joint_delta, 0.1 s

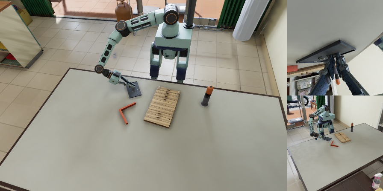R joints 79 100 64 61 -34 90 -124, 405 -231 24, -4 84 -54, -100 -5 -1, 6. Torso joints 396. Base. Camera 1201 130 1025, -57 -20 -80, -23 97 -8

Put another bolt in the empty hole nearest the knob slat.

R502498500504500498501494
